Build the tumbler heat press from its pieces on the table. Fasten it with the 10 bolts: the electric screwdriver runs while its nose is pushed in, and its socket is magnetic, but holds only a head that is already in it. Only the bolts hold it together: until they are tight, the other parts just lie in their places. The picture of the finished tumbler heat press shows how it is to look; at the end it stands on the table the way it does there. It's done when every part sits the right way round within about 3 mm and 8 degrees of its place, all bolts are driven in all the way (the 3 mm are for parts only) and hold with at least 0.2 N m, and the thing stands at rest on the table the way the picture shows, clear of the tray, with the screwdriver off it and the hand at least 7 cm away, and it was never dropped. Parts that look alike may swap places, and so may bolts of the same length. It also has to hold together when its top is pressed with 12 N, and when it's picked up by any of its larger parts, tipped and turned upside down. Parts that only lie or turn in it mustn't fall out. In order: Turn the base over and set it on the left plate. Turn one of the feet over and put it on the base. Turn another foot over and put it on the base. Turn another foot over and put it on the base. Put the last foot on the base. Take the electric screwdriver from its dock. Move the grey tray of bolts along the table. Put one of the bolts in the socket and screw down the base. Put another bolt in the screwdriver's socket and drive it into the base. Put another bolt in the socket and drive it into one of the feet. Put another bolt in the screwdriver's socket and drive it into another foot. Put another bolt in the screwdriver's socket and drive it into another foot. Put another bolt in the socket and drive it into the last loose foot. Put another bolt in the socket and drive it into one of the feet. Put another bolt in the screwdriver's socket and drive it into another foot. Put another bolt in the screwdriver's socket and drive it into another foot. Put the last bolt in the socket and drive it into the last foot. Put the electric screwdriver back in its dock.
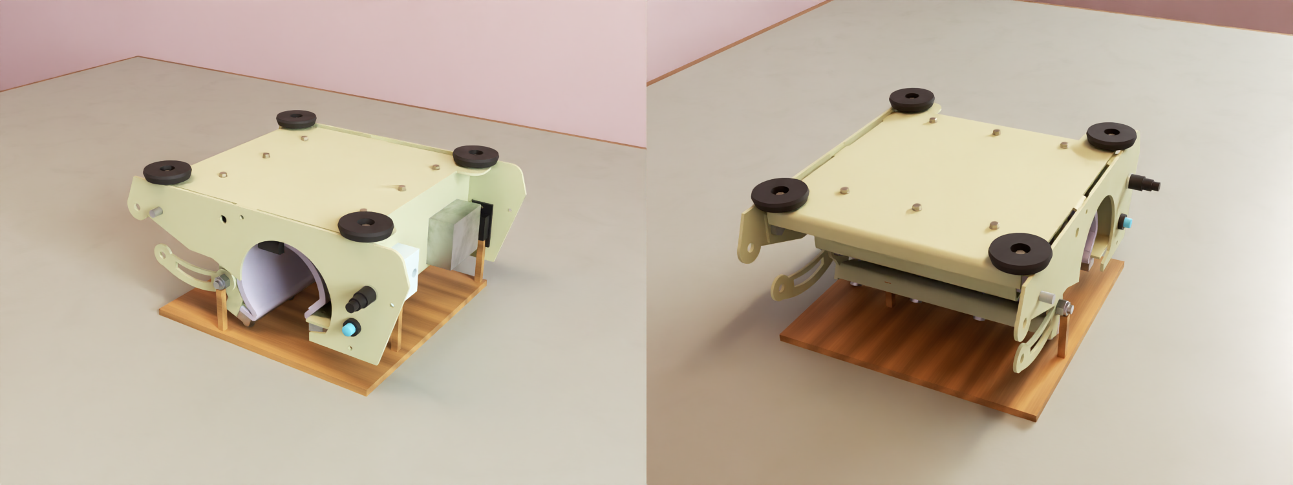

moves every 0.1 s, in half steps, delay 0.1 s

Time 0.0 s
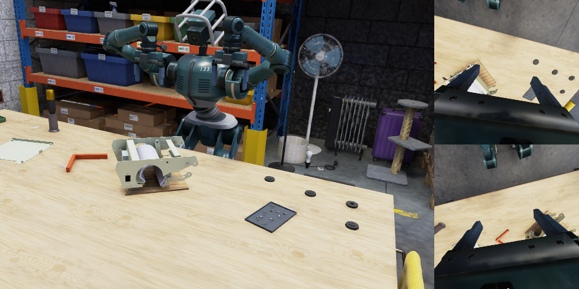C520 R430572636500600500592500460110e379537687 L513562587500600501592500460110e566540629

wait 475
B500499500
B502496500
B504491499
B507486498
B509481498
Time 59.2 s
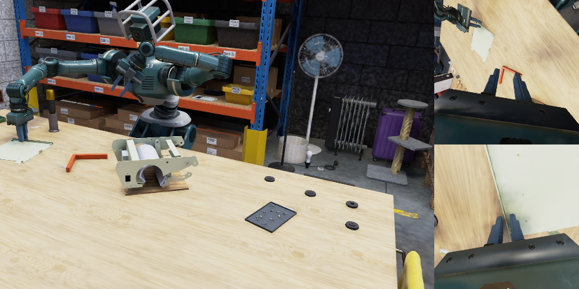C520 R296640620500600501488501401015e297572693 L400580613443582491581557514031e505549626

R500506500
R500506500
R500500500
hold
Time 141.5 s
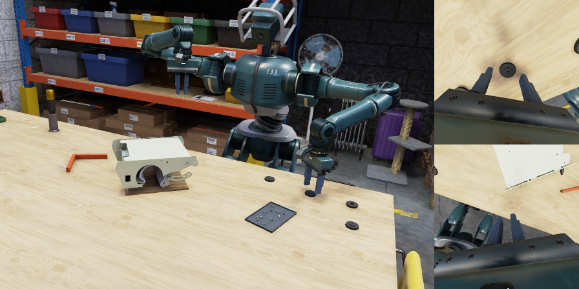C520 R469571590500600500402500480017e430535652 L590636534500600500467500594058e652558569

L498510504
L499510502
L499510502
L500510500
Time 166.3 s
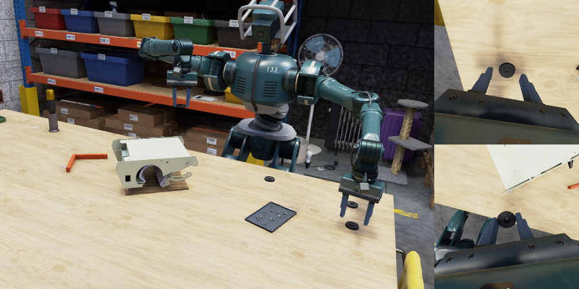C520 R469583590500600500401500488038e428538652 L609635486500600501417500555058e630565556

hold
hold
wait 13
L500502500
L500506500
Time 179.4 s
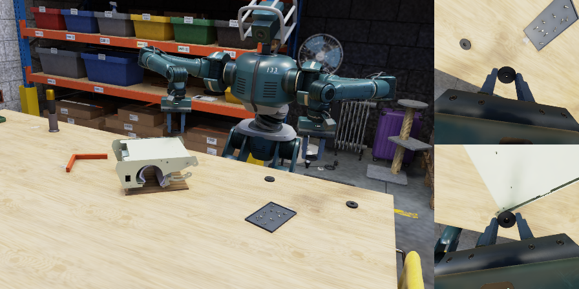C520 R465606581500600500401500490038e428547646 L580602526500600500400500508038e644549564

L444446574500472500500
L446448571502472501500
L449450564503474499500
L457458554503478499500
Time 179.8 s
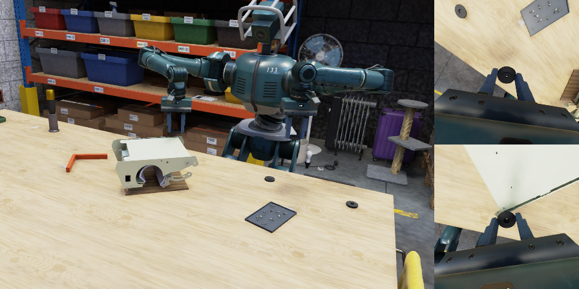C520 R465606581500600500401500490038e428547646 L568590541500600500401500487038e640543563

L471470537502486501500
L484482521500492500500
L493492508
L496498503
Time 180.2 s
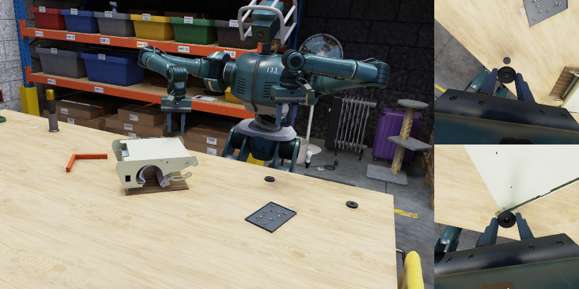C520 R465606581500600500401500490038e428547646 L561583550501600500403501475038e634539562

hold
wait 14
R501502498
R501502494
R502504492
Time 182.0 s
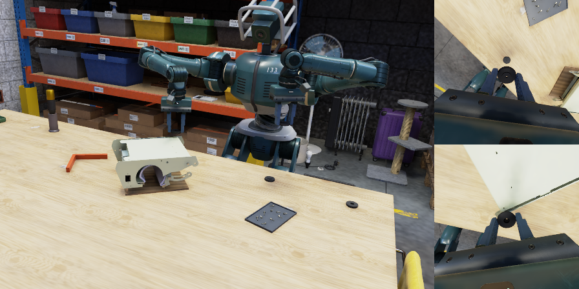C520 R465606581500600500401500490038e428547646 L561583550501600500403501475038e634539561

R502504492
R501504489
R500504487
R502504488
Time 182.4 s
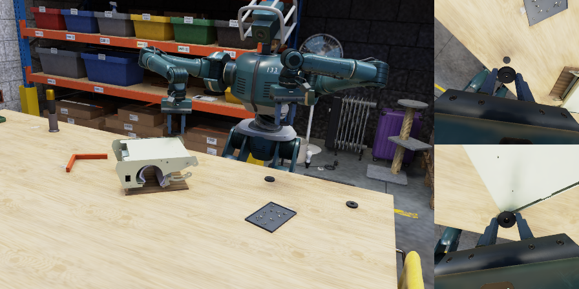C520 R466607578500600500401500490038e429547643 L561583550501600500403501475038e634539561

R503504490
R502506492
R501508494
R502508496
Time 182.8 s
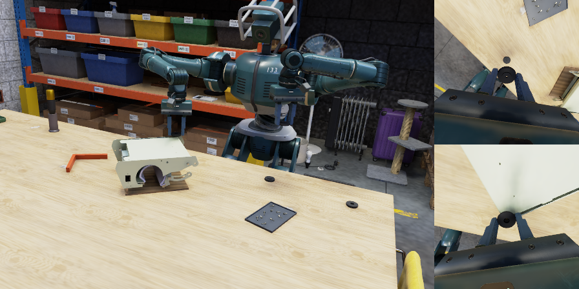C520 R466608577500600500401500490038e430548642 L561583550501600500403501475038e634539561

R501506498
R500506500
R500506500
R500506500
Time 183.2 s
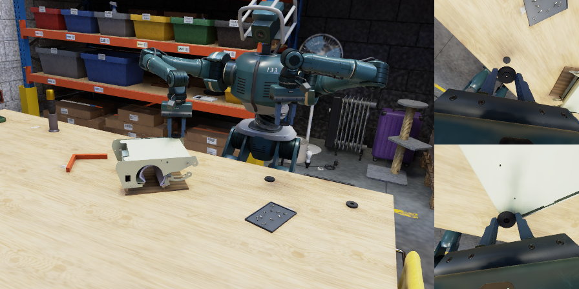C520 R466610576500600500401500490038e430548641 L561583550501600500403501475038e634539561

R500500500
hold
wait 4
R500500500500500500520
hold
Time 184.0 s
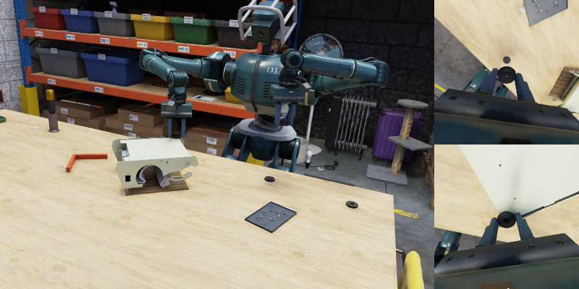C520 R466610576500600500401500490043e430548641 L561583550501600500403501475038e634539561

hold
hold
hold
R500494500
R500488500
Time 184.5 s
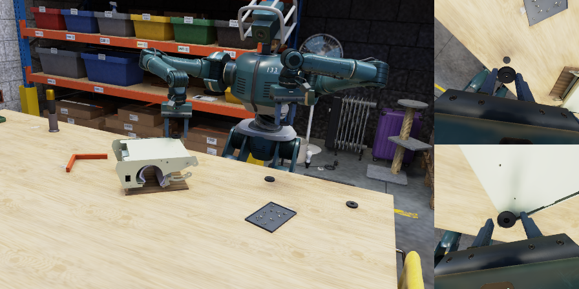C520 R466610576500600500401500490058e430548641 L561583550501600500403501475038e634539561

R498480499
R498476499
R501472498
R501474498
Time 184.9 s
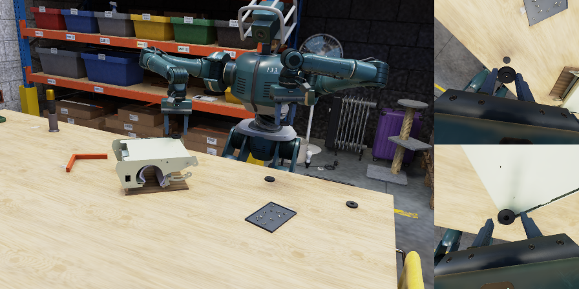C520 R466605576500600500401500490058e430546642 L561583550501600500403501475038e634539561

R501484498
R500494500
hold
hold
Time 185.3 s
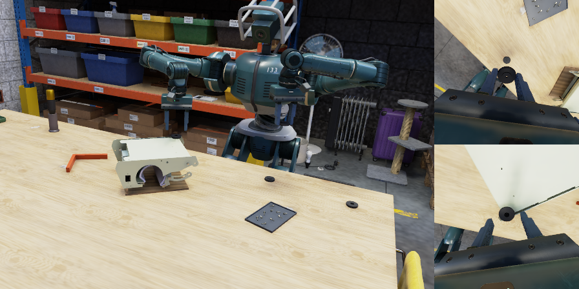C520 R466602576500600500401500490058e430546641 L561583550501600500403501475038e634539561

hold
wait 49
R500500500498500499500 L496500503501500503500
R506498501495500493500 L487500507504498509500
R514494503490498481500 L469502515508498518500
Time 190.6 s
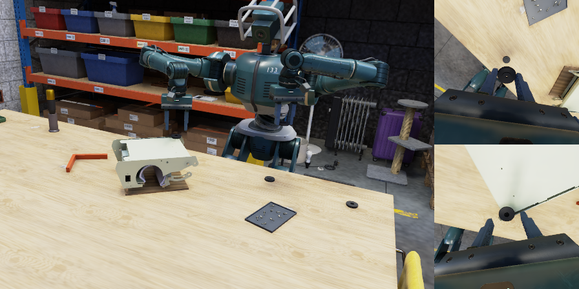C520 R466602576501600499401501490058e430546642 L561583550499600501403500475038e634539561

R525488504484496466500 L444504527517496532500
R534482505476496455500 L424504536524496545500
R542476507471496445500 L410500544529494555500
R545472509469494440500 L403498549534492559500
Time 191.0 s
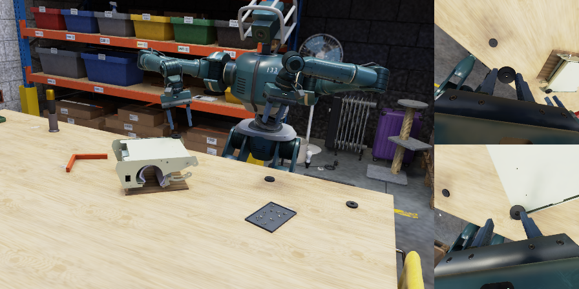C520 R474599577532593484406530484058e424552654 L545584558469594516408475470038e635545560

R546470507467494439500 L398496549535494562500
R545468506465496438500 L397496547536494563500e502554492
R542466507465496438500 L402494547536494563500
R541464509463496439500 L404492546537494561500
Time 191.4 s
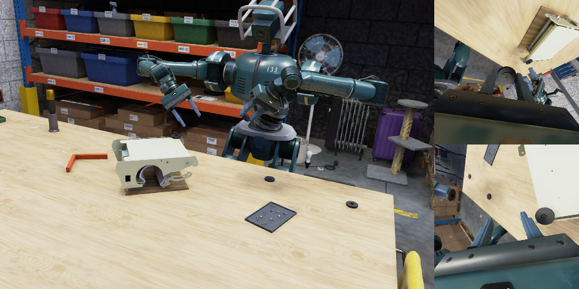C520 R483592579569564466428562470058e421561668 L524583568432565535427447455038e635556558

R539464508463496439500 L404492543539496562500
R536462508466498441500 L407490541537498561500
R531466510469498444500 L416492536534498555500
R524470511473500453500 L431494531530496546500
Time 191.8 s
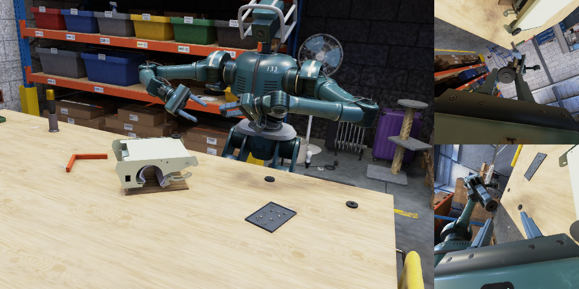C520 R491584580588520457459577451058e422571676 L505581576413520545453436439038e627577557

R515480506480500466500 L452496522521496532500
R510486503486500479500 L471498512514498521500
L486498504
hold
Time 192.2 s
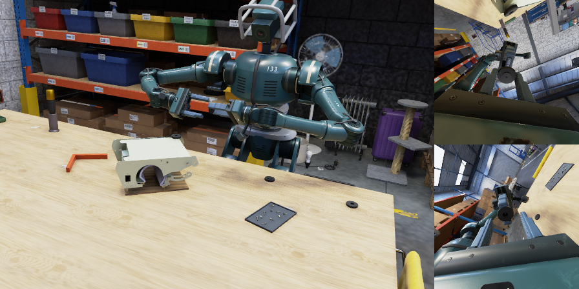C520 R493581581589500455472577443058e423576678 L497581579411500545465437431038e621591560

hold
hold
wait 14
R504500497
R510498494
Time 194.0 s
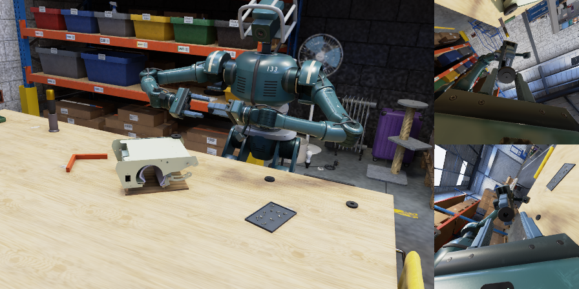C520 R493581581590500455472577443058e423576678 L497581579411501545465437431038e621591560

R515498492
R520498493
R518498492
R515498492
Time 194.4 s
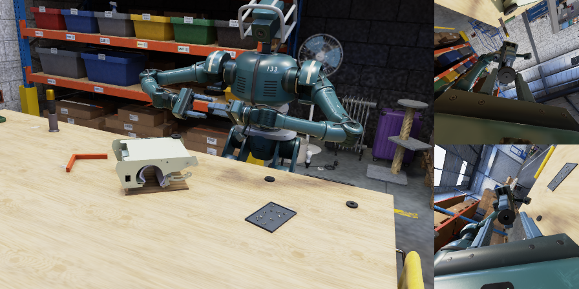C520 R497581580590500456472577443058e423577675 L497581579411501545465437431038e621591560

R512500495
hold
hold
R500500500500500500460
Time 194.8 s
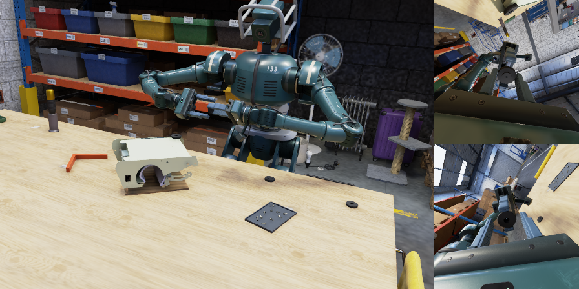C520 R498581579590500456472577443058e423577674 L497581579411501545465437431038e621591560

R500500500500500500460
R500500500500500500460
R500500500500500500460
R500500500500500500490
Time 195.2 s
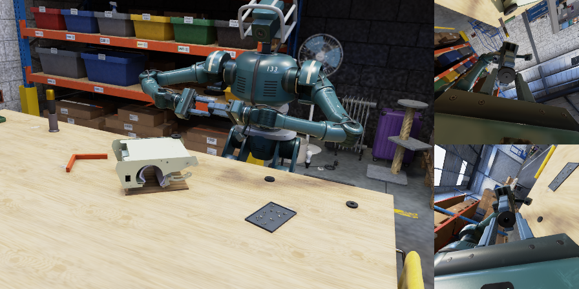C520 R498581579590500456472577443038e423577674 L497581579411501545465437431038e621591560

R500500500500500500490
R500500500500500500490
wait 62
L500500500500500500516
hold
hold
hold
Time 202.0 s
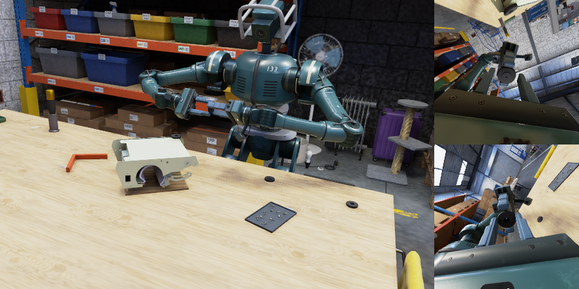C520 R498581579590500456472577443038e423577674 L497581579411501545465437431054e621591560

L500500500500500500504
hold
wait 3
R496500503 L505500498
R491500504 L511500497
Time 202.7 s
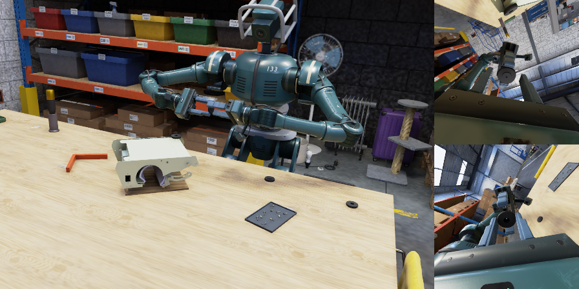C520 R498581579590500456472577443038e423577674 L497581579411501545465437431058e621591560

R484502500502500505500 L522500489498500499500
R479508493503500515500 L534498484497500496500
R477516479507498529500 L544486478493500487500
R479524463510496544500 L550472475486502476500
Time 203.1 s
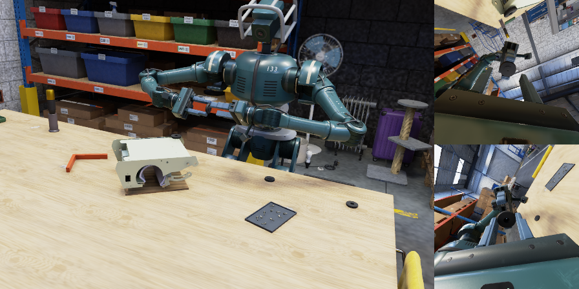C520 R495582578589507456466576444038e422574673 L503580577410503544464437432058e627587560

R479530447512496557500 L555460475474502463500
R479536438513496564500 L561452476468502451500
R477536433516494568500 L568458471464502444500
R475534432517492569500e525434395 L577474462464504441500
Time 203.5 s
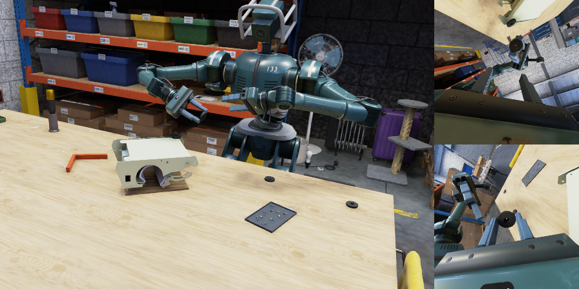C520 R490589567580547462440561448038e423564657 L515572572417537542444438444058e635561558

R474532431518490567500 L588490455463504439500e509420509
R474532436518488567500e550436391 L599502452463504439500
R473534437521486566500 L605516450465506438500
R472522439522484564500 L605518450465508438500
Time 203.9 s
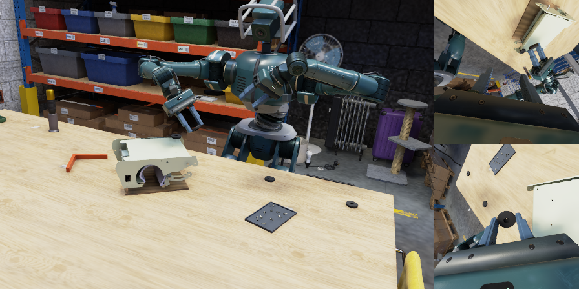C520 R485595555555580474422537449038e430555639 L532570564439574530422453459058e637549560

R473528444523484563500 L598534453465508438500
R474530447523484558500 L588548455469508440500
R480532457519486545500 L572552464473508449500
R488534468515490531500 L554546477479508459500
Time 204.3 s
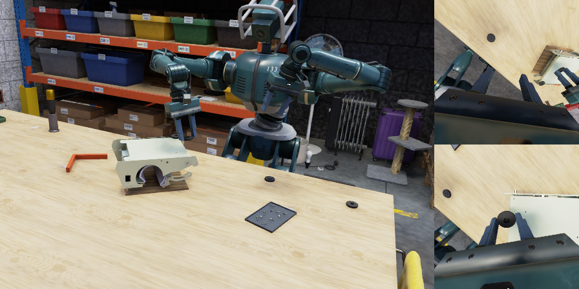C520 R479601541511599495418507443038e453546614 L555577553483598509405486472058e636541561

R493532483508494518500 L532532488486506472500
R499524493 L515518494492502485500
R502514501 L505508498
hold
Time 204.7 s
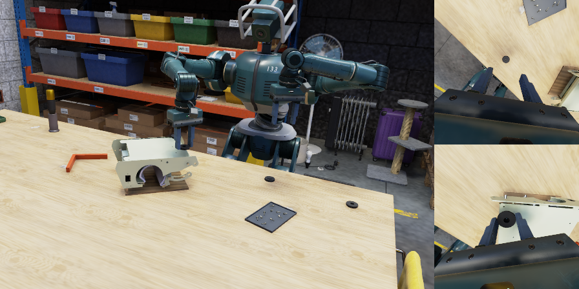C520 R477606538500600500420500440038e458547610 L561583550500600500403500475058e634541560

hold
R501500498
hold
hold
